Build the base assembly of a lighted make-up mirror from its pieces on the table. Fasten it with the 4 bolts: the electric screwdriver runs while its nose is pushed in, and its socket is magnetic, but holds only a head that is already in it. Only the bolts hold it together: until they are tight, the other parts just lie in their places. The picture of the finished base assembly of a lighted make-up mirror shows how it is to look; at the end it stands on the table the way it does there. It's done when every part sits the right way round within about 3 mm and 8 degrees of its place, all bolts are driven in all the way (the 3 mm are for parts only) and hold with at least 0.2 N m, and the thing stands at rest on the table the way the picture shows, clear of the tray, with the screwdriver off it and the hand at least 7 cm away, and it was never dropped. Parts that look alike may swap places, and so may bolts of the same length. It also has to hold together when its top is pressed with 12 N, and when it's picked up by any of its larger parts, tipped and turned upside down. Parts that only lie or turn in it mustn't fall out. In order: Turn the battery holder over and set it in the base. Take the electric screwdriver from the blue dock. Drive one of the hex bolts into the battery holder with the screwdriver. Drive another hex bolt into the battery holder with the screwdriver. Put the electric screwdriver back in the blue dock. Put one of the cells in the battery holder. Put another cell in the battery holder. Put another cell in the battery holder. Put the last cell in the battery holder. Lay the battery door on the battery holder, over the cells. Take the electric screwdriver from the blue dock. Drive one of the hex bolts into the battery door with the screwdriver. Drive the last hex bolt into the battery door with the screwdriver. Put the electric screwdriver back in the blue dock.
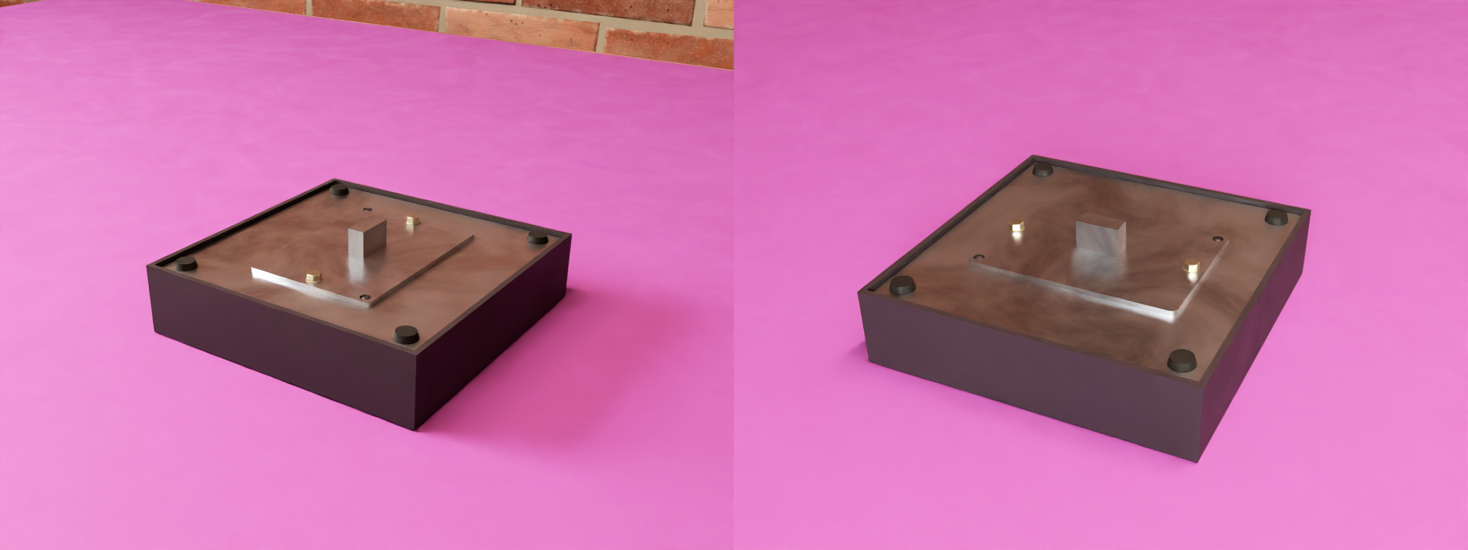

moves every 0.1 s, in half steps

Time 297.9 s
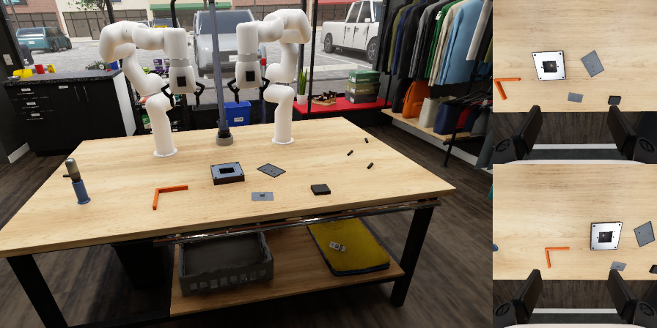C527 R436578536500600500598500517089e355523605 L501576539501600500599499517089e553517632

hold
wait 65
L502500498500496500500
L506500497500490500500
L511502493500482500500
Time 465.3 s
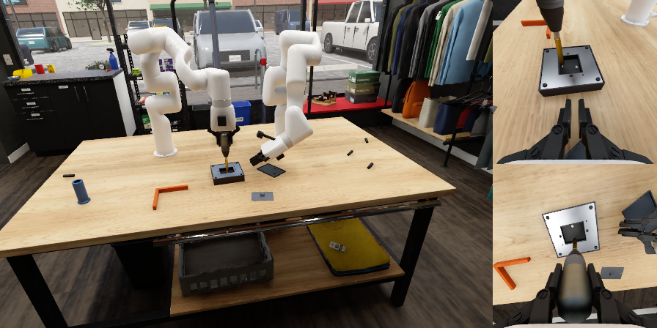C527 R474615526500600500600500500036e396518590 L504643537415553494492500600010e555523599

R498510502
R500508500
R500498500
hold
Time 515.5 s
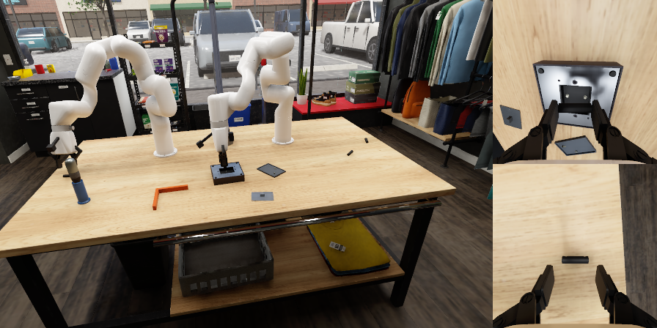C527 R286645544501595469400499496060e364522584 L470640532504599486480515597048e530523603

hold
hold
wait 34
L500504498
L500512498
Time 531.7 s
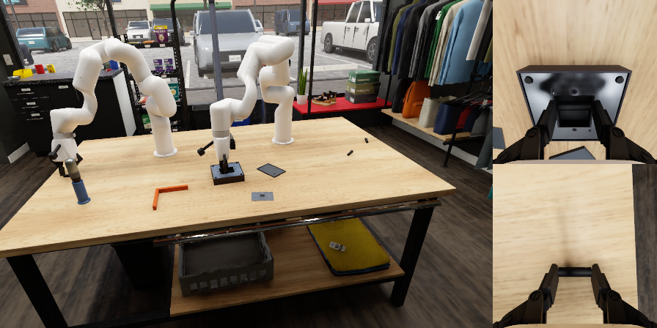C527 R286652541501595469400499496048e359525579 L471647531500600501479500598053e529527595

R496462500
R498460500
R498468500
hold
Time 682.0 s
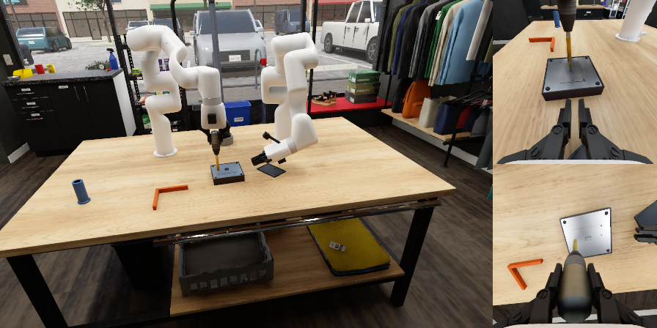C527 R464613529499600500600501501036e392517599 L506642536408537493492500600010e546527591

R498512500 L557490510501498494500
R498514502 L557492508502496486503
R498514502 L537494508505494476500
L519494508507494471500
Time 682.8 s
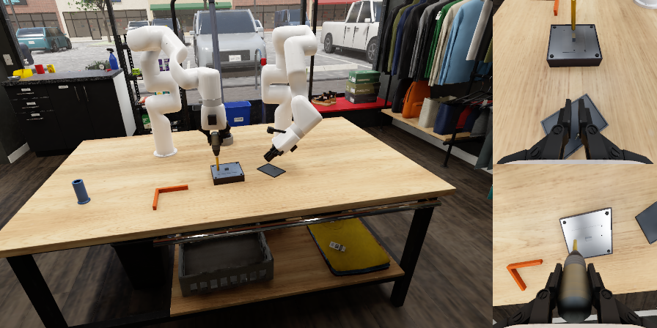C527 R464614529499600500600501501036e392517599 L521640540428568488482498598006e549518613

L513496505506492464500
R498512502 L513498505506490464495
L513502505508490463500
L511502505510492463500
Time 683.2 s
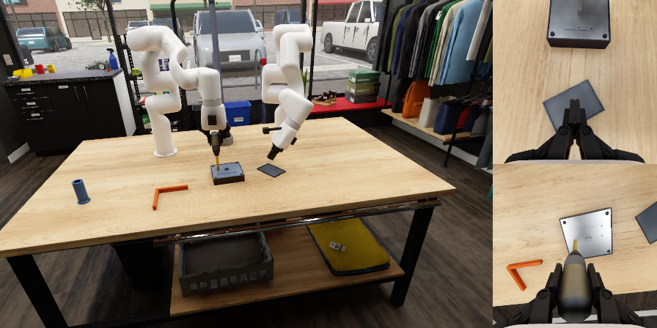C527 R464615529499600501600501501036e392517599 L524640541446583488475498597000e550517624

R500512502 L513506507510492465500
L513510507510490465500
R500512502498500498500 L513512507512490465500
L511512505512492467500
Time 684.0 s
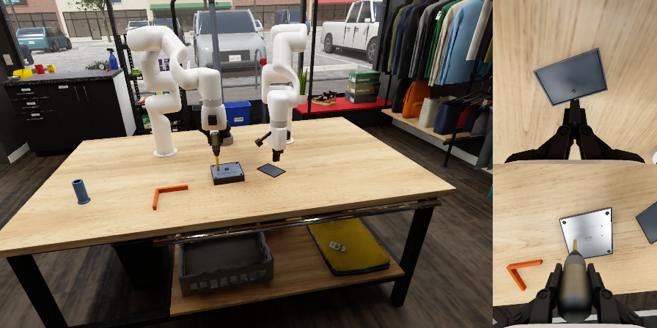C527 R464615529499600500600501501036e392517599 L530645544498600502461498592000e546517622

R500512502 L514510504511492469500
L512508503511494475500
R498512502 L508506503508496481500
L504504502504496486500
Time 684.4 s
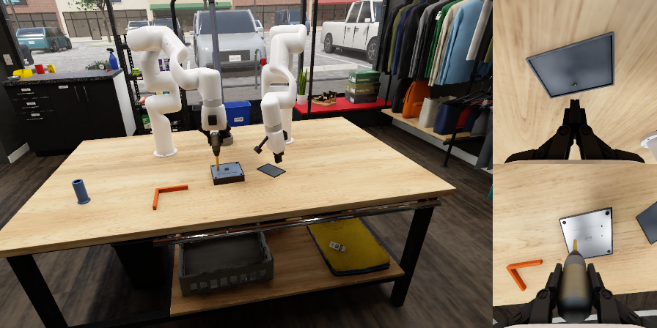C527 R464615529499600500600501501036e392517599 L533646545517598509456499590000e545518616

L502500500501498494500
hold
L500500500
R498512502
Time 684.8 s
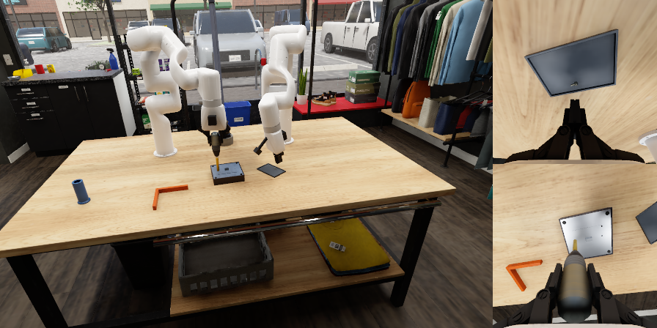C527 R464615529499600500600501501036e392517599 L533646545520598510455500589000e544518615

hold
hold
hold
hold
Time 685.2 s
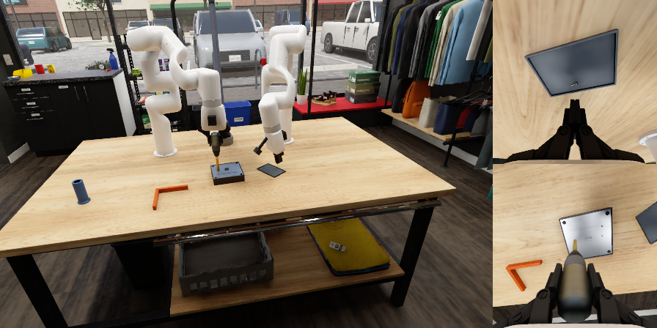C527 R464615529500600500600500501036e392517599 L533647545520598510455500589000e544518615

hold
hold
hold
R500510502
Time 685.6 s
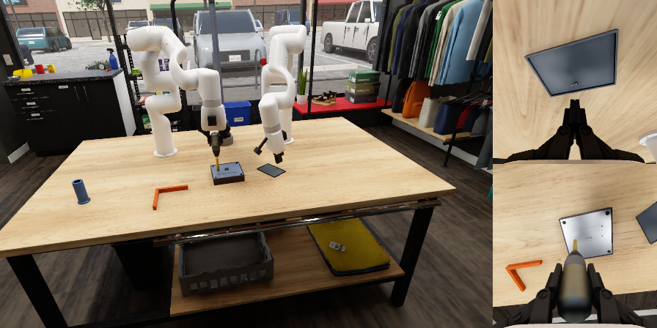C527 R464615529500600500600500501036e392517599 L533647545520598510455500589000e544518615

hold
hold
hold
hold
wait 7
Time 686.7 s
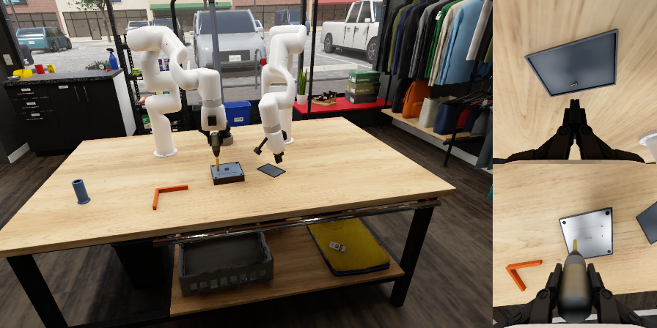C527 R464615529499600500600501501036e392517599 L533647545520598510455500589000e544518615

hold
hold
hold
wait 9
R498504502 L500504500
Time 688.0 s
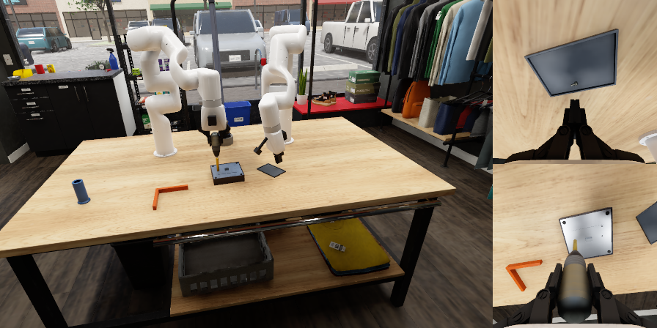C527 R464615529499600500600501501036e392517599 L533647545520598510455500589000e544518615

R498488502 L498516500
R498470502 L498526502
R498454502 L500524502
R502442498 L500514498
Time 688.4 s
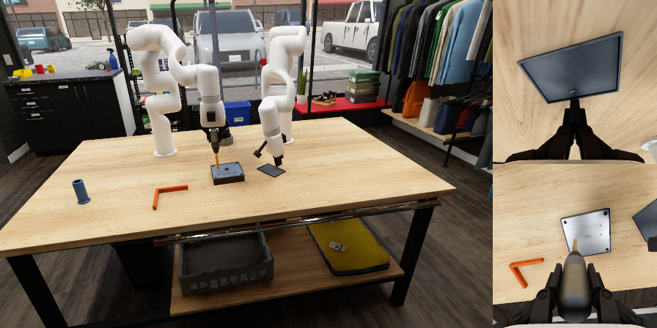C527 R464610530500600500600500501036e391517602 L533651545520598510455500589000e544518612

R500450498 L498510498500500502500
R500464498 L494506497
R498480498 L492502497
L490500495
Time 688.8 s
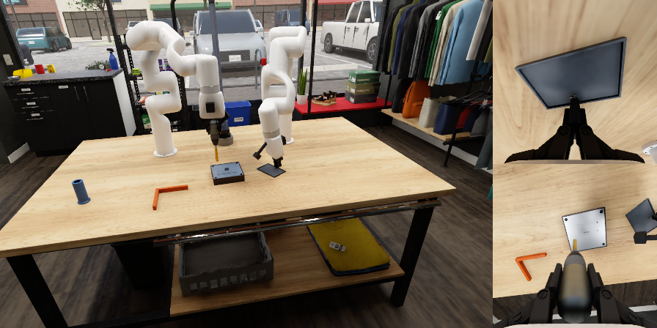C527 R463602530500600500600500501036e390517604 L532652545519598510455500589000e544519610

R500498500 L490500495
L490500495
L490498495
L494494497
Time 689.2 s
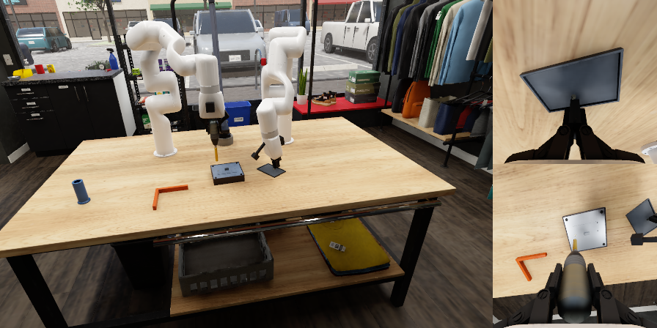C527 R463602530500600500600500501036e390517604 L530652543519598510455500589000e543519609

L500490502
L504484502498500502506
L506474503497500506500
L510468501495500511510
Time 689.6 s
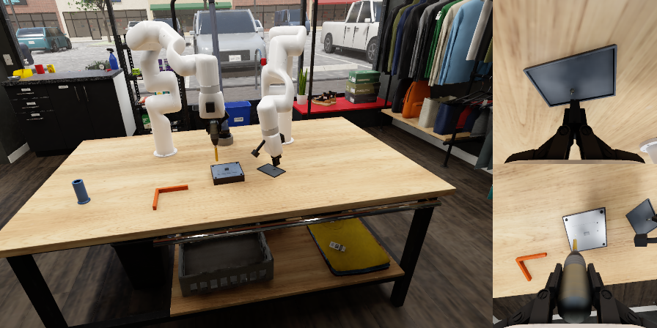C527 R463602530500600500600500501036e390517604 L530648544517598509455500589000e544518613

L518470502489500523500
L525484513487500531500
L525496513484500532500
L525506513485500531500
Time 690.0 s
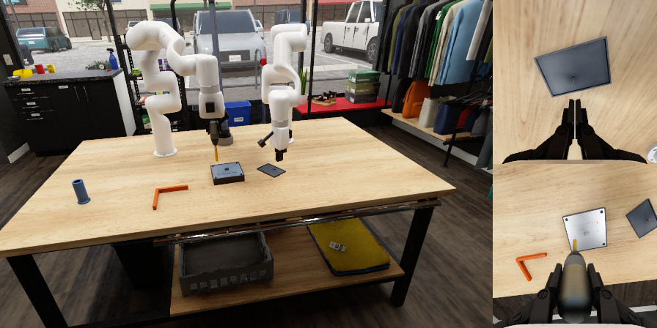C527 R463602529500600500600500501036e390517604 L534644545497600499456500590006e547516625

L519510510489498523500
L511508505493498513500
L506504501495500506500
hold
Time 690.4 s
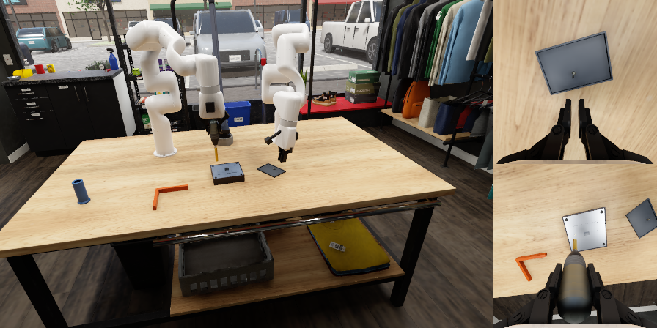C527 R463602530500600500600500501036e390517604 L537646547485599493455500589010e549516627

hold
hold
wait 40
L498498500
L494496499503502494500
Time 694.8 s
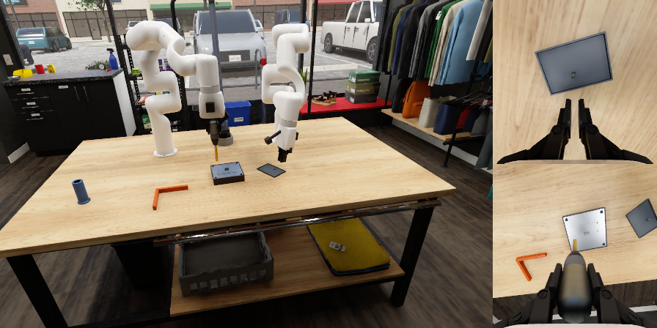C527 R463602530500600500600500501036e390517604 L537646547486599493455500589010e549516627

L490492495505506487500
L489490493508510481500
L487490491511512475500
L483496488513514471500
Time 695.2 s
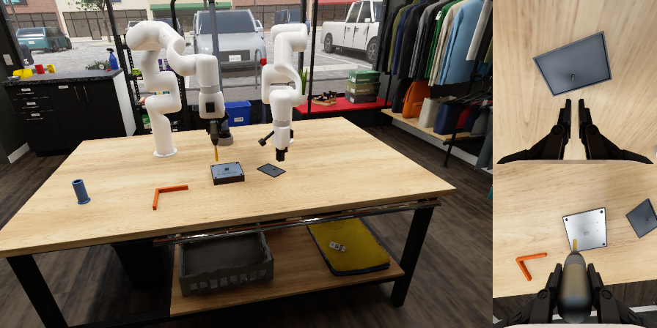C527 R463602530500600500600500501036e390517604 L535644545502600500462500593010e547516625

L483504488513514471500
L485510488511512471500
L487512489507510475500
L491512493506508481500
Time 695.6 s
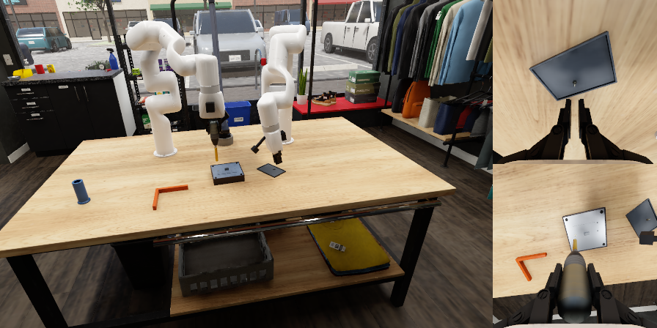C527 R463602530500600500600500501036e390517604 L532646543522597506471500596010e544518616

L494508495504506486500
L496504498
hold
hold
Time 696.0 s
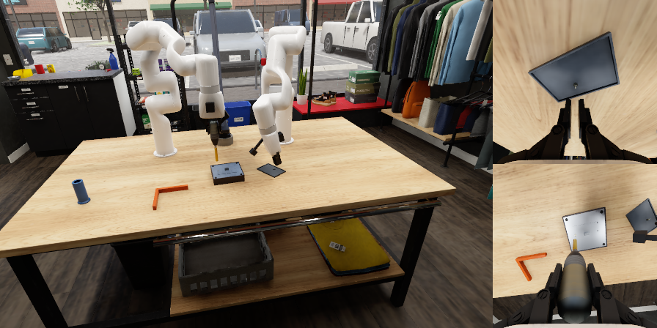C527 R463602529500600500600500501036e390517604 L531647542526596507473501596010e543518612

hold
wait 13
L498504500
L498508500502500500500
L498510502
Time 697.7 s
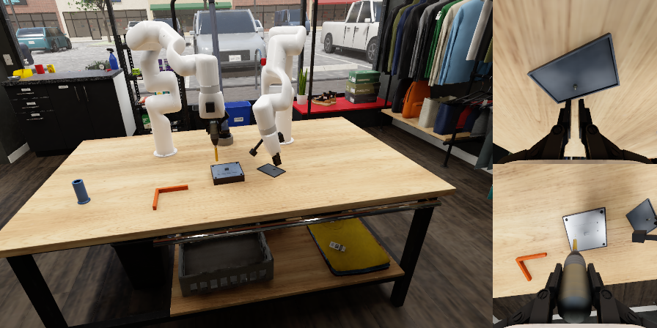C527 R463602530500600500600500501036e390517604 L531648542526596508473500596010e543519611

L500510500
L500510500
L500510500
L500510500
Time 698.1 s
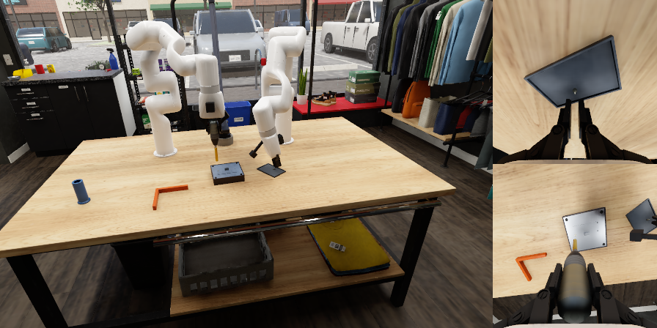C527 R463602530500600500600500501036e390517604 L531650542526596508472500596010e543519610

L500510502
L500510502
L500512500
L500512500
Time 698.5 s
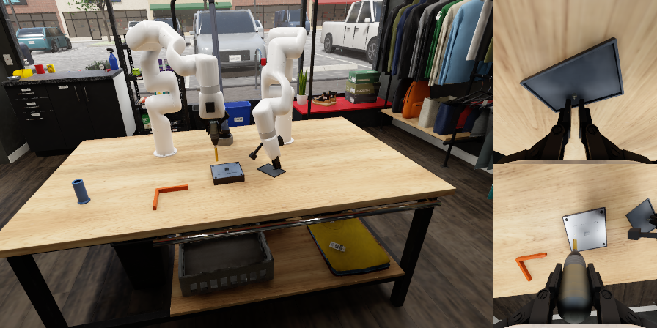C527 R463602530500600500600500501036e390517604 L531652542526596508472499596010e543520608

L500510498
L500508500
L500500500
hold
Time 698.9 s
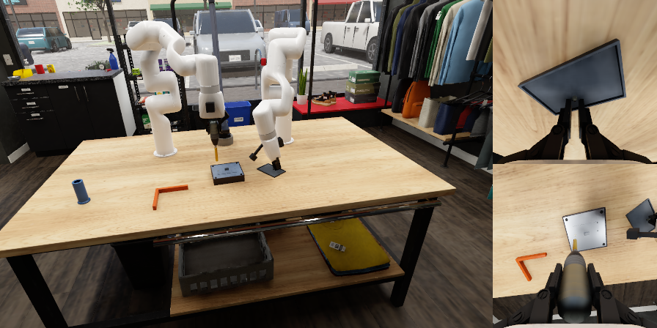C527 R463602530500600500600500501036e390517604 L531653542526596508472500596010e543520607

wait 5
L500500500500500500495
L500502500500500500495
L500502500500500500495
L500502502500500500495
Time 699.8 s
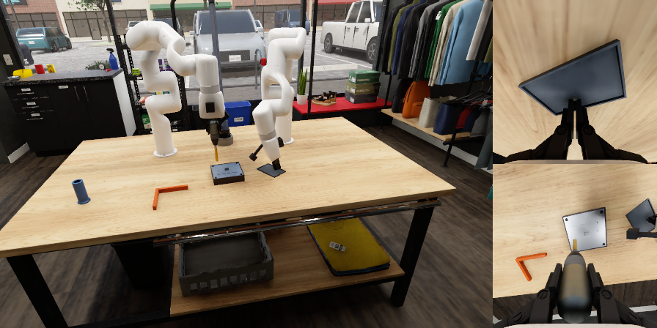C527 R463602530500600500600500501036e390517604 L531653542526596508472500596002e543520607

L500498502
hold
L500502498
L500504498
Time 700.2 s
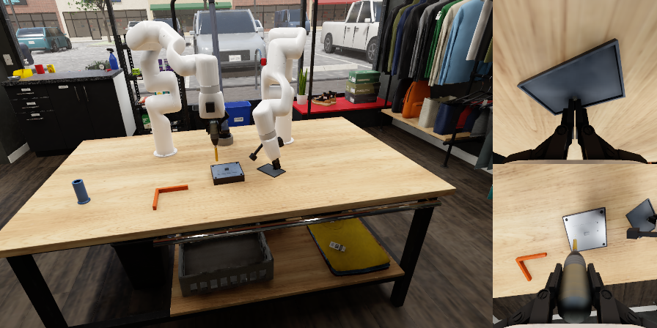C527 R463602530500600500600500501036e390517604 L531653542526596508473500596002e543520607

hold
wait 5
L500498500
L500490500
L500482500
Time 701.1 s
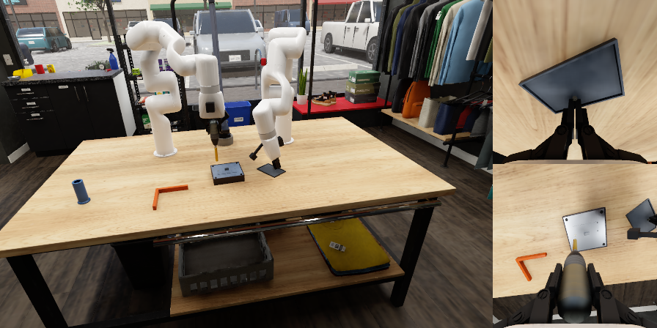C527 R463602530500600500600500501036e390517604 L531652542526596507473500596002e543520608

L500480500
L500486500
hold
L500498500
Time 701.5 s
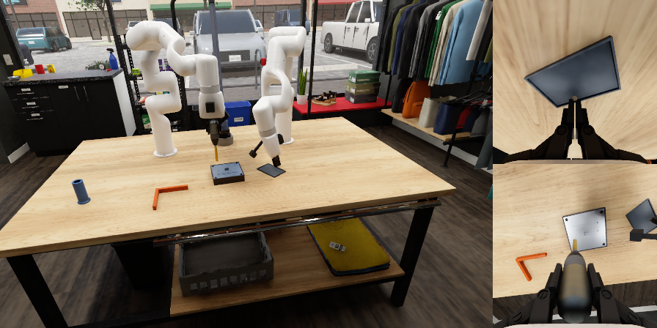C527 R463602530500600500600500501036e390517604 L531649542526596508472500596002e543519610

hold
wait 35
R508496501500504500500 L498498500500500504500
R520492502500510500500 L498498498497502512500
R538486506500516500500 L496496498496504520500
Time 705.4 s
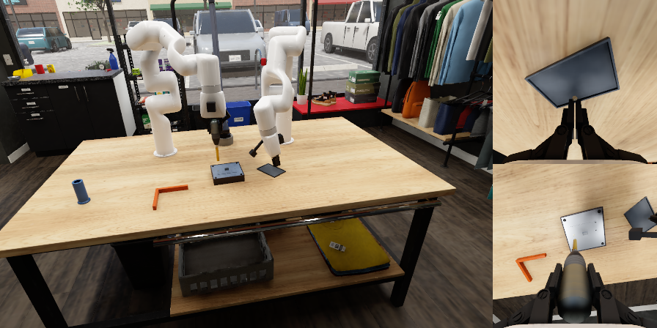C527 R466601530500600500600500497036e390517603 L530649542522597507473500596002e544519611

R553478508500522500500 L494492499495504528500
R567476509500528500500 L492490497492504533500
R571478512500532500500 L492490497490504535500
R575488512500534500500 L492490497490504537500
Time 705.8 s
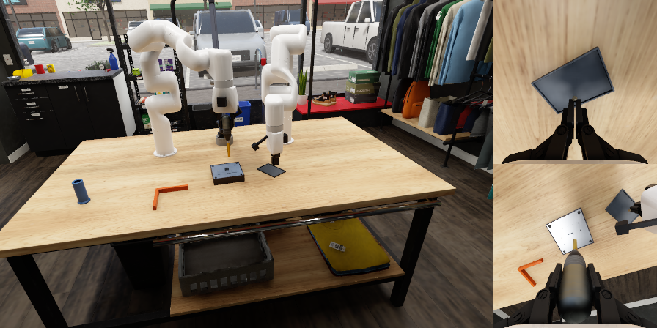C527 R479597532500600500597500477036e395517596 L529647542499600501477499597002e545517618

R580496509500532500500 L492490497492506537500
R576506508500530500500 L492490497492506537500
R564510507500528500500 L488492499492506535500
R552510506500524498500 L488492499492504537500
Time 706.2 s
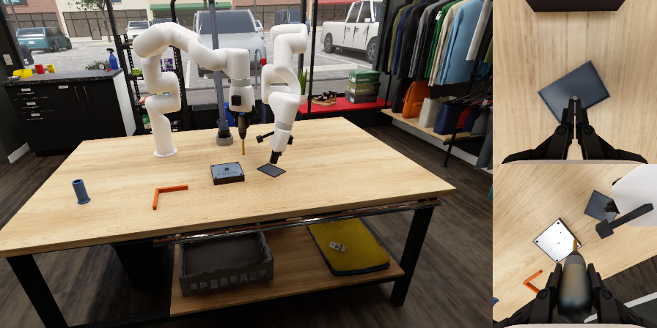C527 R495598534500600500589500454036e402520584 L527645541472596495481499598002e546517620

R534510506500516498500 L488490497494504538500
R522504504498508498500 L489492495494506538500
L486494496496506538500
L484496496496506538500
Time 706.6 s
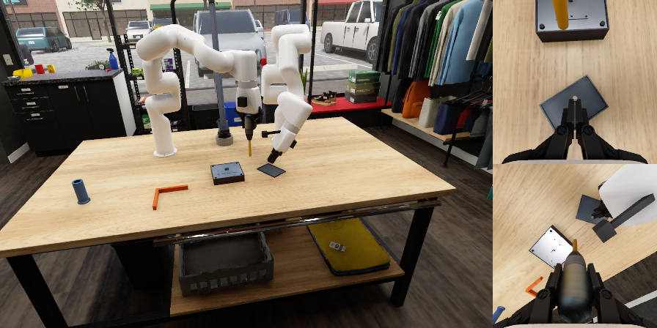C527 R500600535501600499585499448036e405522581 L524644541446584493485499599002e548517617

L485494494496506538500
L486496496496506538500
L487494495496504538500
L487496495496504536500
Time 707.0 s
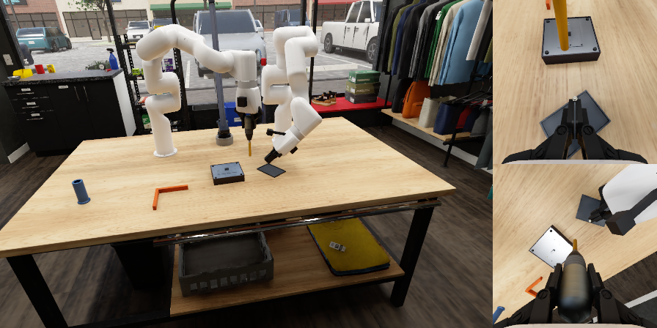C527 R500600535501600499585499448036e405522582 L520642540425565493489499599002e550519608

R500498500502502502500 L484496496497504530500
L476498497498504522500
R500498498500500500500 L468500499498504518500
L458502497499502512500
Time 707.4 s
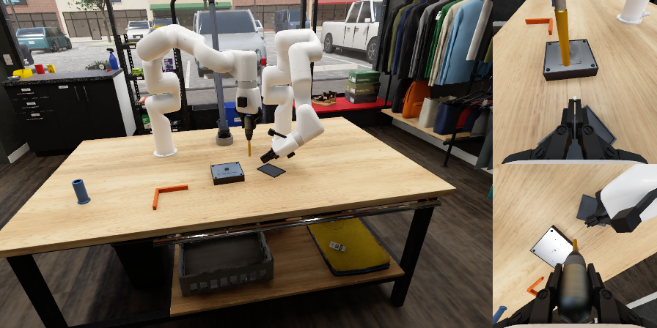C527 R500600534500600500585500447036e405522581 L515642539414551494493500600002e551522600

R500498500 L451506493
L449508490
L459508491500500500500
L472504495
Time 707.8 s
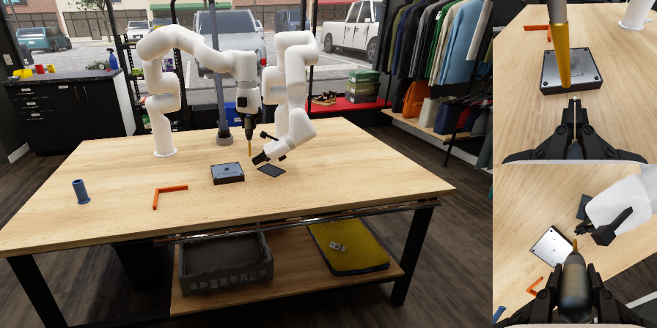C527 R500600534500600500585500447036e405522581 L505643537413548494493499600002e549524596

hold
hold
hold
hold
L500500500
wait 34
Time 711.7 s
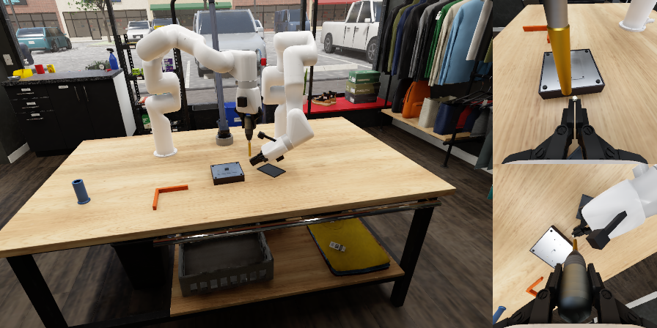C527 R500600534500600500585500447036e405522581 L503643537413548494493500600002e549524596

R500502504
R497504508
R497506510
R499506508
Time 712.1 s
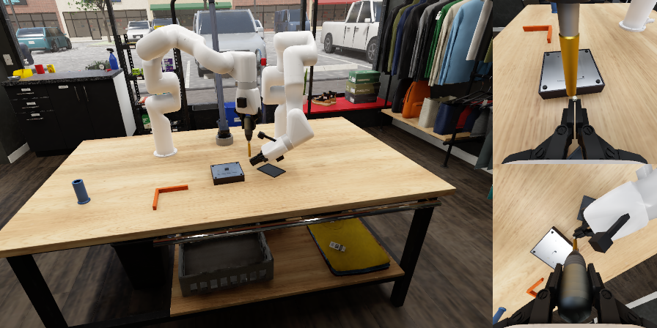C527 R500601536500600500585500447036e404521582 L503643537413548494493500600002e549524596

R499508506
R501508506
R502506504
R500508502
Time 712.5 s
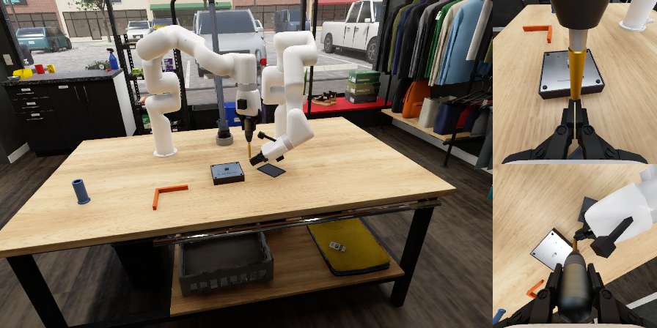C527 R500603537500600500585500447036e404521582 L503643537413548494493500600002e549524596

R500508500
R500508500
R500508500
R498508500
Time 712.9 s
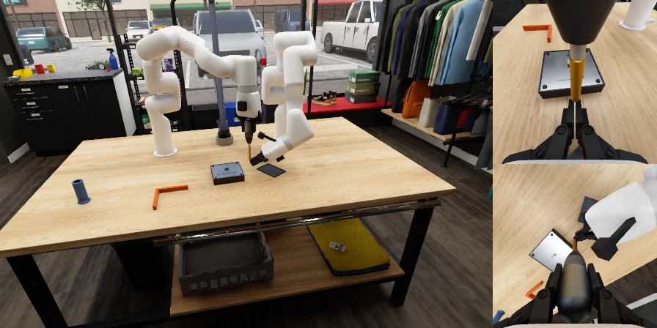C527 R500605537500600500585500447036e405522582 L503644537413549494493499600002e548524596

R500498500 L500498500
hold
hold
hold
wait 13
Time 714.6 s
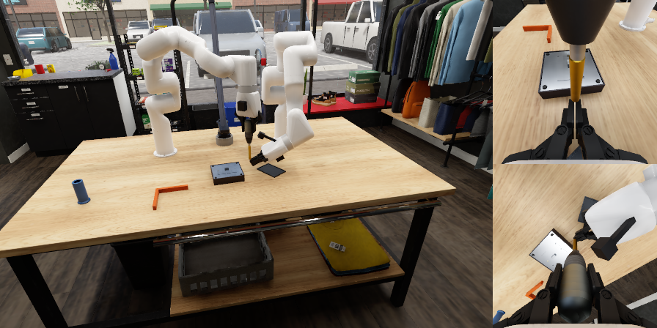C527 R500604537500600500585500447036e405522582 L503643537413548494493500600002e549524596

R500498500500498500500
R500500500500492500500
R500500500500484500500
R500500500500482500500
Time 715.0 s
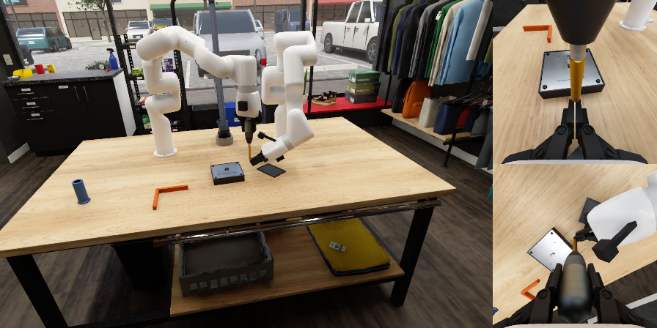C527 R500604537500600500589500454036e405522582 L503643537413548494493500600002e549524596

R500500500500482500500
R500500500500482500500
R498500500500482500500
R498498500500482500500
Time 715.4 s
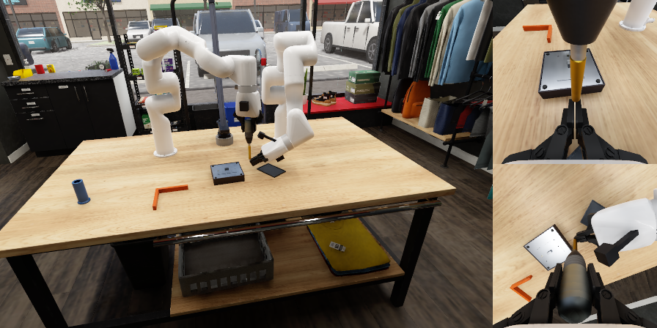C527 R500604537500600500594500467036e405522582 L503643537413548494493500600002e549524596

R498500500500482500500
R500500500500482500500
R500500500500482500500
R500500498500482500500
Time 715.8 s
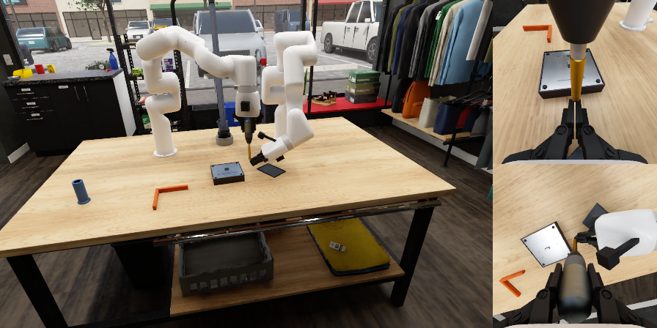C527 R500604537500600500598500481036e404522582 L503643537413548494493500600002e549524596

R500498498500482500500
R500498500500482500500
R500500500500484500500
hold
